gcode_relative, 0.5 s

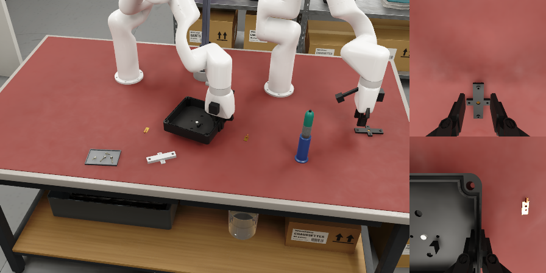R 412 114 823, 0 0 -100, 31 95 0, 6. L 305 630 833, 0 0 -100, -100 -8 0, 42. Camera 1718 254 1869, -76 -11 -64, -15 99 0

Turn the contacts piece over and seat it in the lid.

T1 G91 G1 X0.1 Y-0.4 Z0.1 A0.5 B-0.2 C-0.1 S25.7
